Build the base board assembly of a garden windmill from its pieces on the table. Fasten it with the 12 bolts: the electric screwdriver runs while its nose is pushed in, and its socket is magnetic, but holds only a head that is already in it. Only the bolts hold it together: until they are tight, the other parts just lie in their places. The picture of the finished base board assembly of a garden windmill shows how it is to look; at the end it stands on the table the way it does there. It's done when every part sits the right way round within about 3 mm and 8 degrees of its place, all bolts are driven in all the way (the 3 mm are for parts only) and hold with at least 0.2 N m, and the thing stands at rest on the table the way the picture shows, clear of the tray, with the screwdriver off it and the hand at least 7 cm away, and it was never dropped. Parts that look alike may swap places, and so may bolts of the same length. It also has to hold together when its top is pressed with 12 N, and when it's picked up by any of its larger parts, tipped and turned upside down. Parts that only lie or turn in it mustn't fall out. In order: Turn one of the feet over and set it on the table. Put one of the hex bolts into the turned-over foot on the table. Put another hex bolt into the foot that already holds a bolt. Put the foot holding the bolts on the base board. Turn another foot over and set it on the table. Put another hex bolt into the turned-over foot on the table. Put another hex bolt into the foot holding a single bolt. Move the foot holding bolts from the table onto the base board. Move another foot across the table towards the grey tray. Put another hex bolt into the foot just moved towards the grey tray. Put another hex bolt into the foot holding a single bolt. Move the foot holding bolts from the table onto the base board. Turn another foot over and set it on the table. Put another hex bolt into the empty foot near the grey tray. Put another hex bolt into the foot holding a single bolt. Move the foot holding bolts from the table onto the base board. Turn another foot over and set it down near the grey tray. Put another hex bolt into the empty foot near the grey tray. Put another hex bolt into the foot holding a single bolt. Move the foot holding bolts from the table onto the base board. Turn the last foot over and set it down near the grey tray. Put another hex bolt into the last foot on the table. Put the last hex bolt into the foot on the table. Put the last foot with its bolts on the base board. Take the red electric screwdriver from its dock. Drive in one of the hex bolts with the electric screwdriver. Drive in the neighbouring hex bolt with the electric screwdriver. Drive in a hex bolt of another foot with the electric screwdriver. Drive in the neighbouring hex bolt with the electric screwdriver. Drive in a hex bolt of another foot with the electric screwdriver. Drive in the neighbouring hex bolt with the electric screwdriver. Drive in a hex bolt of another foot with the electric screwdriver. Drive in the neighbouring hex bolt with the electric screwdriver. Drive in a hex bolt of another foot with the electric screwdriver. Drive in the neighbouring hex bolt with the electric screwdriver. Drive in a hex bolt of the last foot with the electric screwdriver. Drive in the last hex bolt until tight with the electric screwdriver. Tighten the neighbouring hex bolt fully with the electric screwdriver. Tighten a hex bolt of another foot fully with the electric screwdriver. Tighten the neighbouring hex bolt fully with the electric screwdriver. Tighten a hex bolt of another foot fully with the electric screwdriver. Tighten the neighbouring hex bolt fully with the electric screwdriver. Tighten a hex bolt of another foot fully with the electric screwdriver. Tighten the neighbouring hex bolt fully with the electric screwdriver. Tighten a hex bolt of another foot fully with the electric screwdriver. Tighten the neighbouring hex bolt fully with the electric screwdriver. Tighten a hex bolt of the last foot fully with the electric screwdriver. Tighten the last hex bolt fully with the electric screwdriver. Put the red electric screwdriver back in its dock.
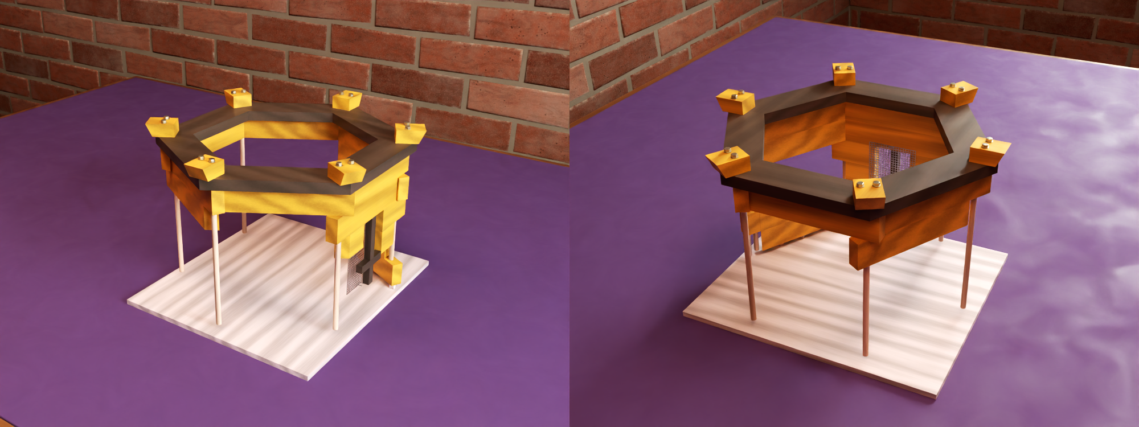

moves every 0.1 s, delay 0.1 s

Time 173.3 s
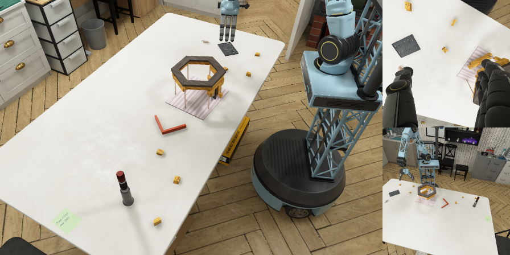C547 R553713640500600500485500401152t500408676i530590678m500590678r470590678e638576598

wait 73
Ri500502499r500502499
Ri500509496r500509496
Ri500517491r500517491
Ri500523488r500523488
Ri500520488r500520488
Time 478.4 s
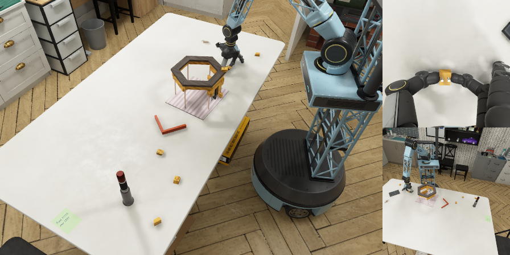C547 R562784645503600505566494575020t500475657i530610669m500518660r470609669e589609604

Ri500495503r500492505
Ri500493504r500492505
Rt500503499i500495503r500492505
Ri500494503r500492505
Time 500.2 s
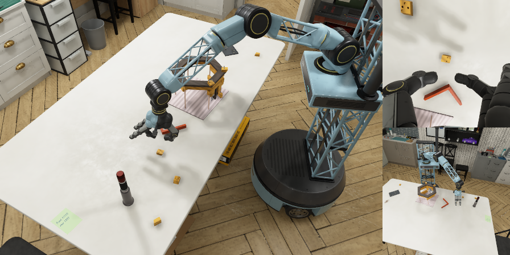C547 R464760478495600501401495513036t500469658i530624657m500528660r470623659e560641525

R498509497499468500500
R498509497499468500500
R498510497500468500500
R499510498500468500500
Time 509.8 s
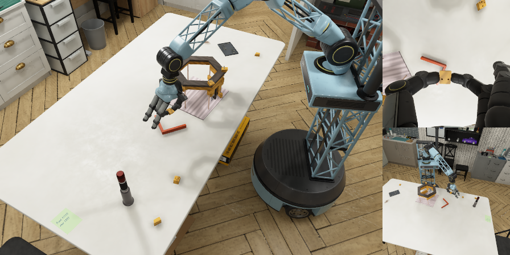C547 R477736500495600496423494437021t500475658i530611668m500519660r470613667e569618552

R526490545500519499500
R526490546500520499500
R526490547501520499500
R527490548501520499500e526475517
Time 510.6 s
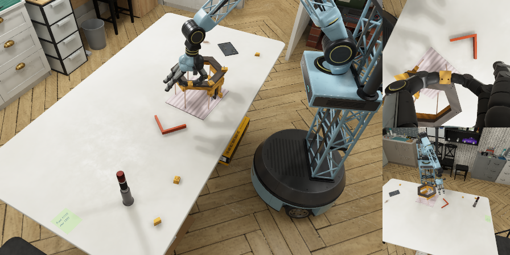C547 R501727541494600500400494495021t500475658i530611668m500519660r470613667e595590567

R527491547500522499500
R529490547500522499500
R529490547501523499500
R529489547501523499500
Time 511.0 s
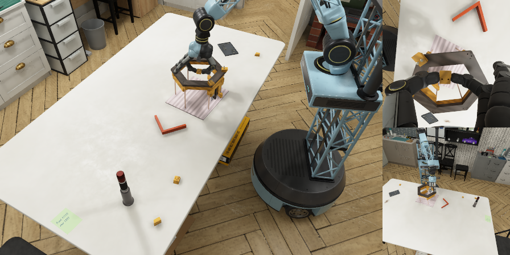C547 R512724558494600501403494524021t500475658i530611668m500519660r470613667e604584570

R528489547500523499500
R527489547500523499500
R526490547500523499500
R526490547501523499500
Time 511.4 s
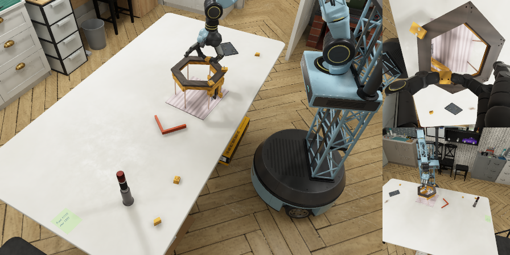C547 R524719578496600502417495555021t500475658i530611668m500519660r470613667e615578571

R526489547501523500500
R526488547500523500500
R526488546500522499500
R526489547501522499500t500503499m500497499e517495507
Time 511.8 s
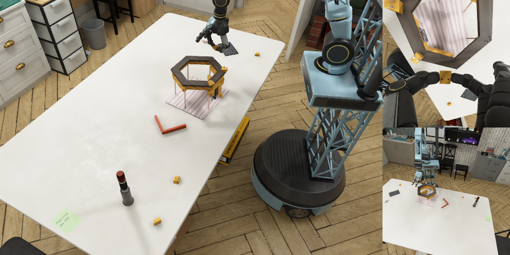C547 R535715598496600503440495580021t500475658i530611668m500519660r470613667e624574573

R526490546501522499500
R528490547500522499500
R528491547500521500500
R527494548500521500500
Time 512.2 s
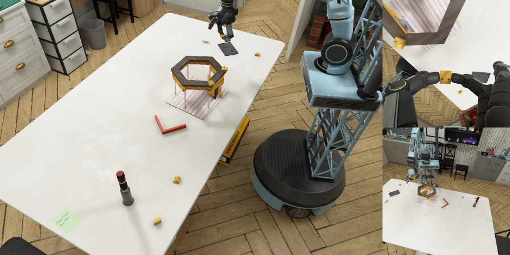C547 R547710617499600504469496595020t500475657i530611668m500519660r470613667e631572575

R526498548501521499500
R524510546501520499500
R523523541500520499500
R520535532500519500500
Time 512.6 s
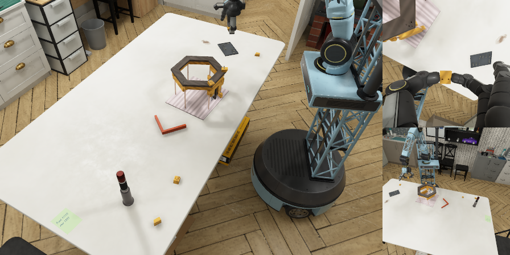C547 R558712636500600505498495600020t500475657i530611668m500519660r470613667e633572579

R515544522501518500500
R509550511501518500500
R503552504501517500500
R501553501501516500500
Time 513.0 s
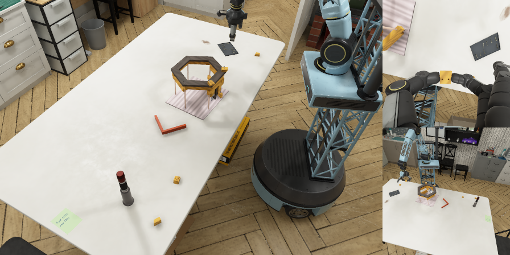C547 R563731645502600504526496597020t500475657i530611668m500519660r470613667e624578587

R500554500501516500500e467524517
R499554500501515500500
R498555500501514501500
R499552499501512501500
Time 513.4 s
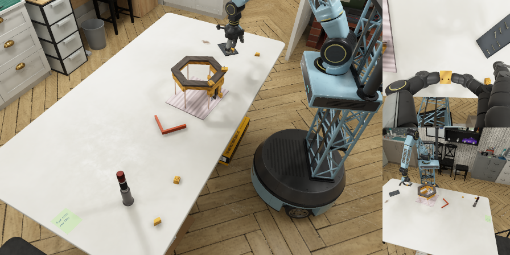C547 R563757645503600504549495587020t500475657i530611668m500519660r470613667e606591597

R500549499500511501500
R501542500500509500500
R501534500500507500500
R500525499501505501500
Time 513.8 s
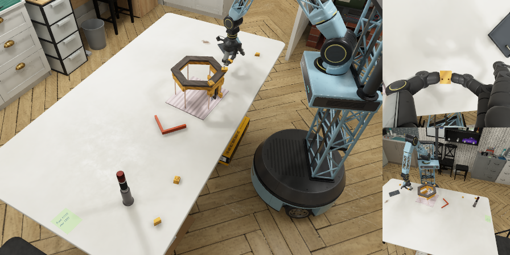C547 R563773645504600503560495580020t500475657i530611668m500519660r470613667e597600602

R500518500501503501500
R500513500
R500510500500501500500
R501508499
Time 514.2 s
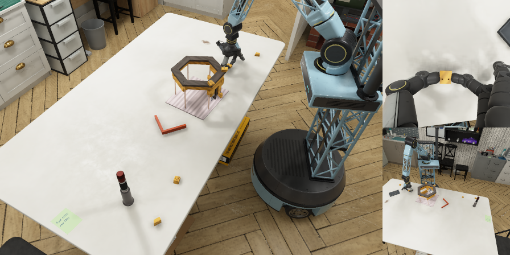C547 R563781645503600503563495578020t500475657i530611668m500519660r470613667e592606604

R501506500
R500504500
R500503500
hold
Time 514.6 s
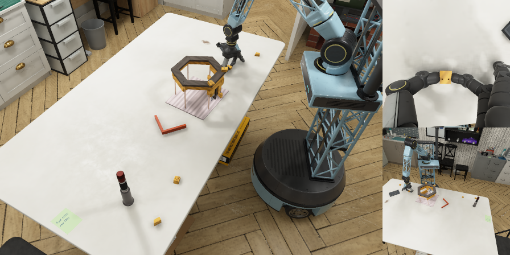C547 R563783645504600503563495577020t500475657i530611668m500519660r470613667e591609606

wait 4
Rt500501500m500498499r500502498
Rt500501500m500499500r500501500
Rt500499500m500501500
Rr500502499
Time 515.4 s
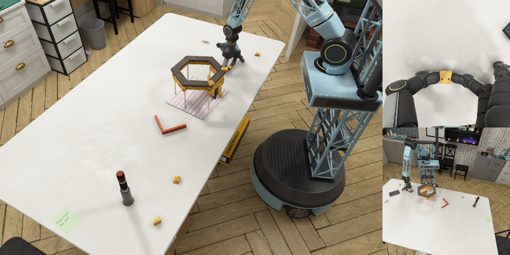C547 R563783645504600503563495577021t500475658i530611668m500519661r470612667e591609606

Rt500498500m500501500r500501500
Rm500501500
Rt500496500m500504500
Rt500494500i500506496m500507500r500504497
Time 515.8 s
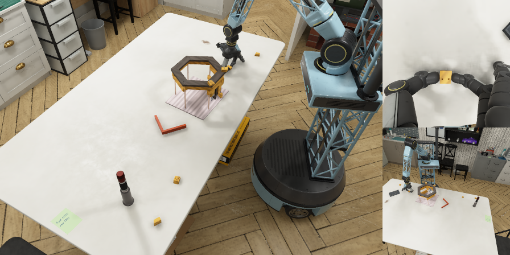C547 R563783645504600503563495577025t500473658i530611668m500521661r470613667e591609606

Rt500496500i500507495r500507494
Rt500499500i500512491m500504499r500506495
Rr500505496
Ri500506495r500505496
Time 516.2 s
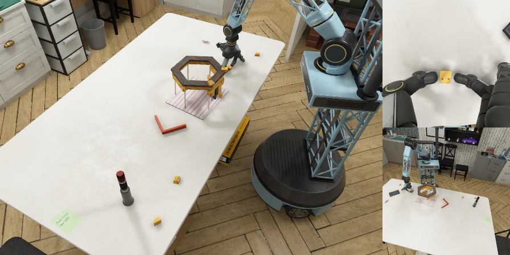C547 R563783645504600503563495577034t500470657i530621661m500527660r470616665e591609606

Ri500502498
Rr500505495
Ri500501499r500505495
Ri500503497
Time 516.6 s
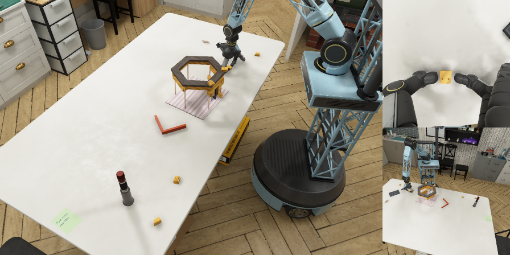C547 R563783645504600503563495577034t500470657i530622659m500527660r470619662e591609606

Rr500503497
hold
Rr500503497
Rr500503497
Rr500503497
Rr500503497
Rr500504496
hold
Rr500506495
hold
